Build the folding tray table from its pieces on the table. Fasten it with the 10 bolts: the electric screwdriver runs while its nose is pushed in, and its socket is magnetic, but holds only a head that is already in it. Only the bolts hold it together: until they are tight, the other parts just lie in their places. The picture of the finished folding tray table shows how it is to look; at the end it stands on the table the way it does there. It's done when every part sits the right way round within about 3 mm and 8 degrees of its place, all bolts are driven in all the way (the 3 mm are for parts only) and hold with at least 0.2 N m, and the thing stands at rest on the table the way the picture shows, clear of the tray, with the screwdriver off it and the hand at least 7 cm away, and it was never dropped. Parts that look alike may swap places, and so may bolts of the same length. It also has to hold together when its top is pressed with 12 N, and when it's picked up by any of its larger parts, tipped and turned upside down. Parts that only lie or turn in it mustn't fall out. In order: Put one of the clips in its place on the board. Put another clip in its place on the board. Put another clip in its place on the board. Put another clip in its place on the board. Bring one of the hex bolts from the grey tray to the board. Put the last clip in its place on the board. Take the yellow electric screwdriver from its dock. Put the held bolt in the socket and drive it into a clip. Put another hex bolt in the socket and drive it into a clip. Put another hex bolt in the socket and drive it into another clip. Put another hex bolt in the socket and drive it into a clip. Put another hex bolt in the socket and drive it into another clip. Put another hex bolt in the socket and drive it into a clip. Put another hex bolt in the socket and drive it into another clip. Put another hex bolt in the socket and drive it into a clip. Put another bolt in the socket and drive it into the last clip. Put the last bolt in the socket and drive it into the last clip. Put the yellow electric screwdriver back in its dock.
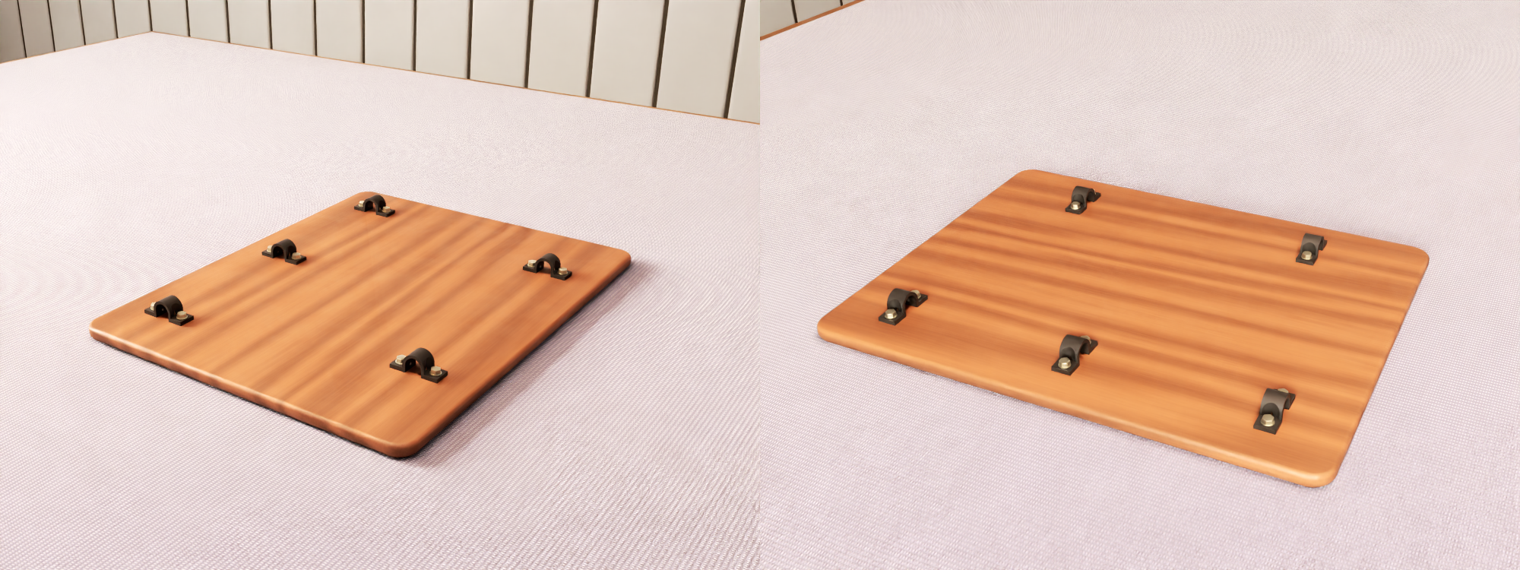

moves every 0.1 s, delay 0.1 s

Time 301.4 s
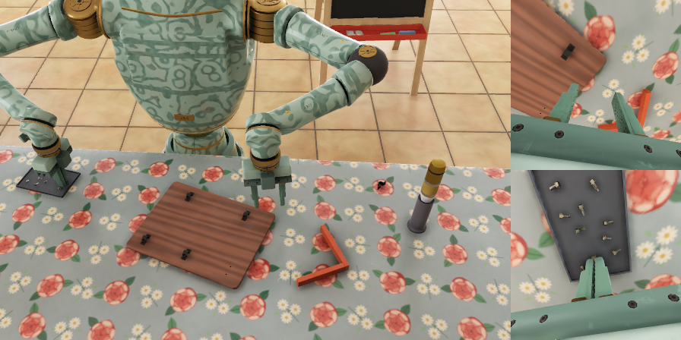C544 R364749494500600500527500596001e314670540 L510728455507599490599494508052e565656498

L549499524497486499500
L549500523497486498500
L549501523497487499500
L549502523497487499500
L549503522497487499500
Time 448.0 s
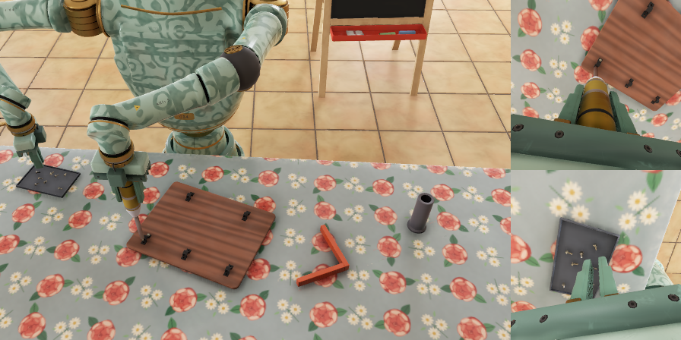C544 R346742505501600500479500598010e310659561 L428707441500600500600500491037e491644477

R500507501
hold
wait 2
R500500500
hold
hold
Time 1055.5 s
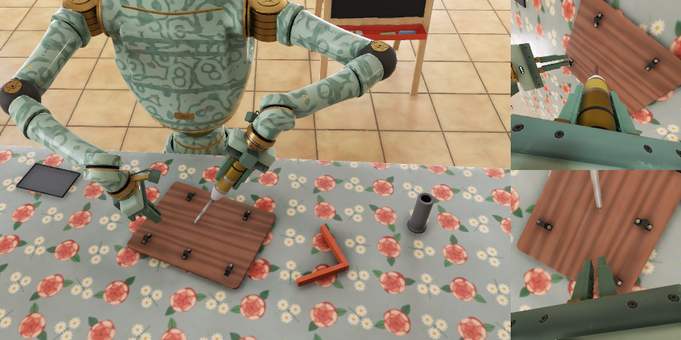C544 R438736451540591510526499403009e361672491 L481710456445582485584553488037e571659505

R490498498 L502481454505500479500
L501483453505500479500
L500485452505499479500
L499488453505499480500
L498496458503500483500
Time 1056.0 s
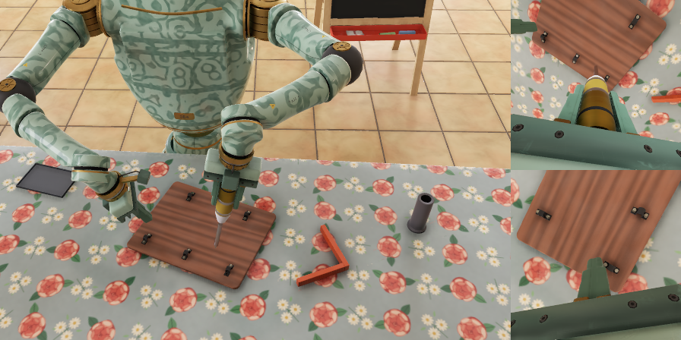C544 R432735450540591511526500403000e357672492 L482701430484599497598516491037e546647484

L498504466502500488500
L499510479501500493500
L500511490
L501508497499500499500
L500504500
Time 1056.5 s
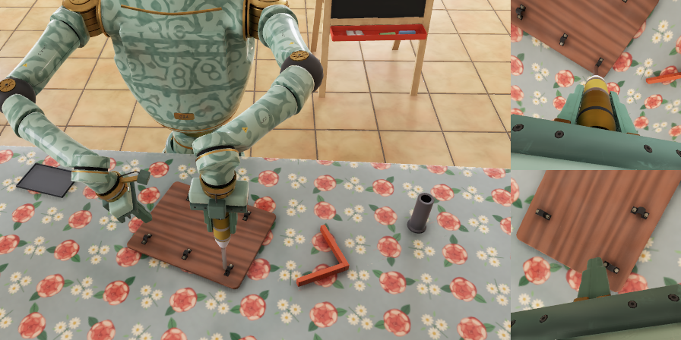C544 R432735450540591511526500403000e357672492 L481704417499600500600501491037e524647476

hold
hold
hold
hold
hold
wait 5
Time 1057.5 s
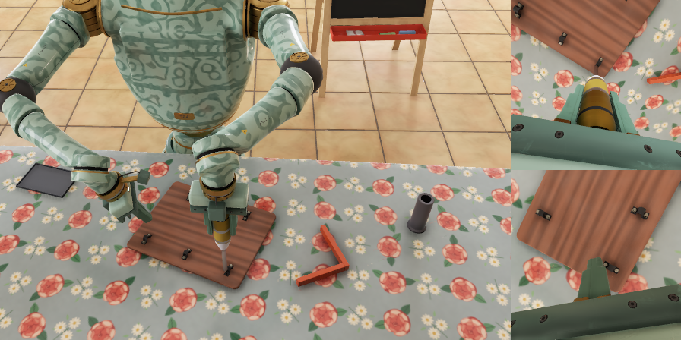C544 R432735450540591511526500403000e357672492 L481706417499600500600501491037e524648476

hold
hold
hold
hold
hold
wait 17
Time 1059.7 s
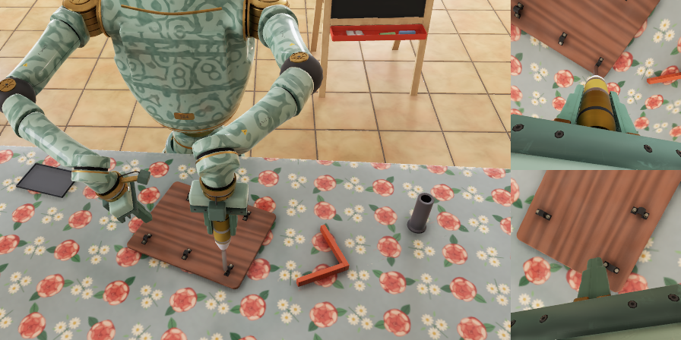C544 R432735450540591511526500403000e357672492 L481706417499600500600501491037e524648476

hold
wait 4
L500499501
L501501501
L502502501
L502502500
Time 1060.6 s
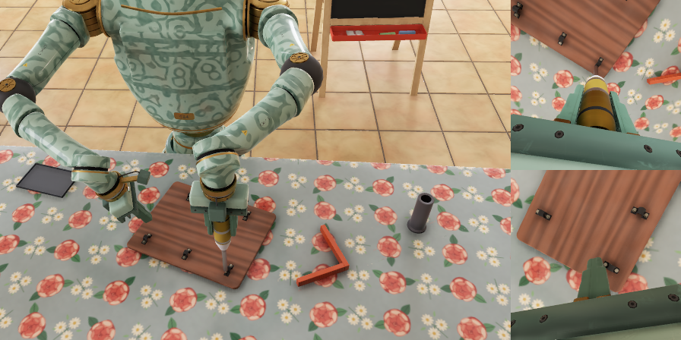C544 R432735450540591511526500403000e357672492 L481707417499600500600501491037e524648476

L501501500
L499500501
L499499501
hold
hold
L500499501
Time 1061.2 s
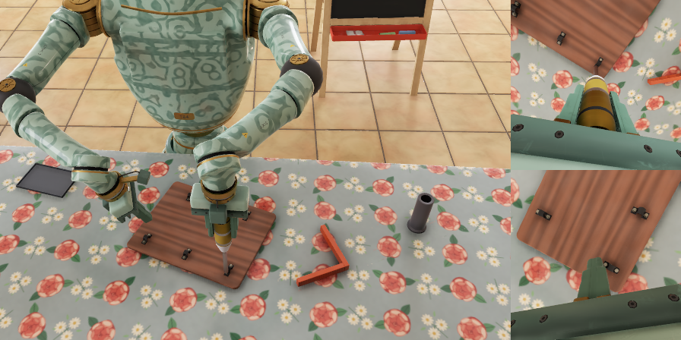C544 R432735450540591511526500403000e357672492 L481708416499600500600501491037e524649476

hold
hold
L500500500
L500501500
hold
L500502501
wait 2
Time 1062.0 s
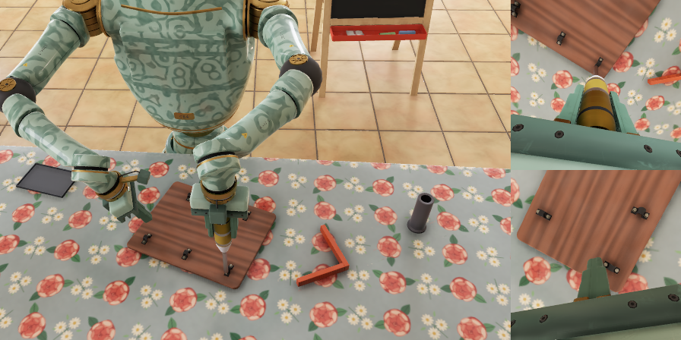C544 R432735450540591511526500403000e358672492 L481708416499600500600501491037e524649476

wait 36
L500500500
L500498500
hold
L501498501
hold
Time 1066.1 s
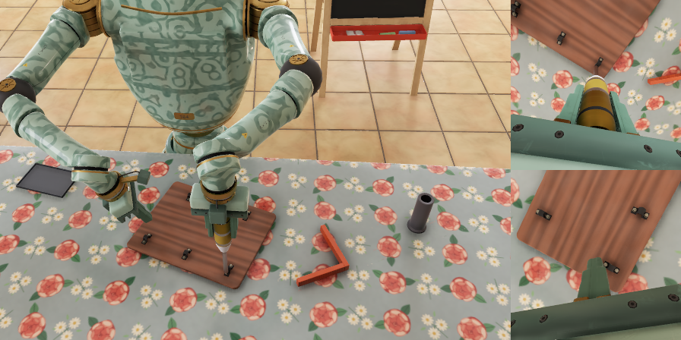C544 R432735450540591511526500403000e357672492 L481708416499600500600501491037e523649476

L500498501
hold
hold
hold
L500499501
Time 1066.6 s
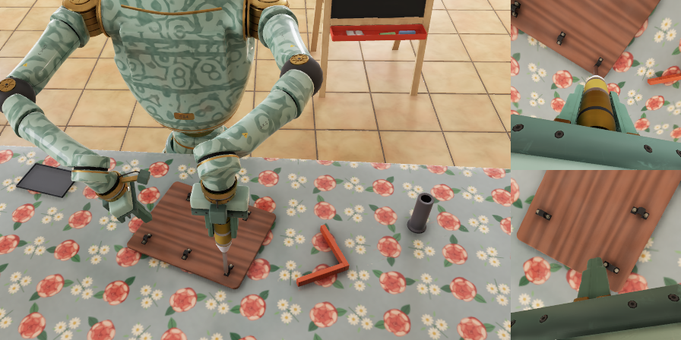C544 R432735450540591511526500403000e357672492 L481708416499600500600501491037e524649476

hold
hold
L500499500
hold
L500500501
hold
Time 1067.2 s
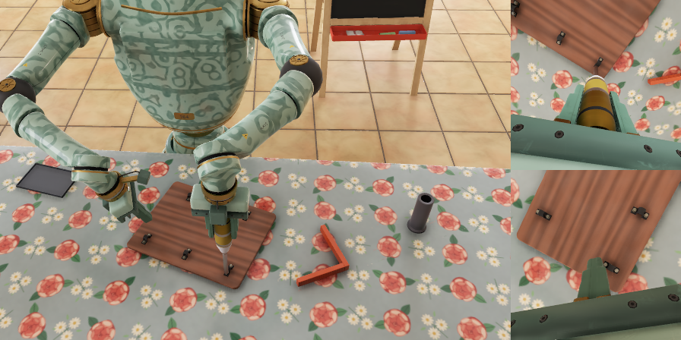C544 R432735450540591511526500403000e357672492 L481708416499600500600501491037e524649476

hold
hold
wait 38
L500499501
L500500501
hold
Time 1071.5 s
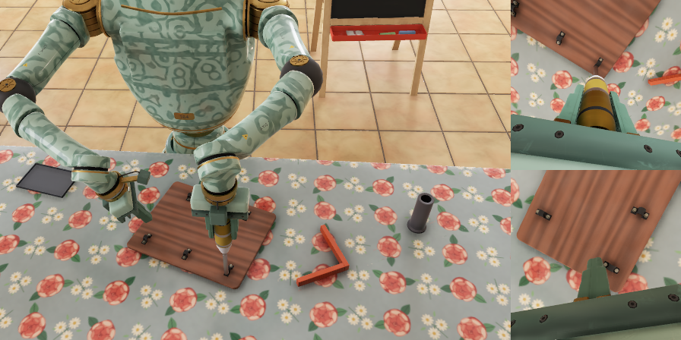C544 R432735450540591511526500403000e357672492 L481709416499600500600501491037e524650476

hold
L499499501
L500500501
hold
L500500501500500500500
hold
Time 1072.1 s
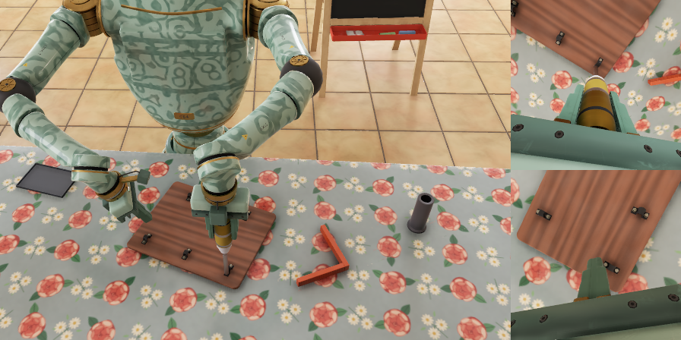C544 R432735450540591511526500403000e358672492 L481709416499600500600501491037e524650476

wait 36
L500499501
hold
L500498501
hold
hold
hold
hold
L499499501
hold
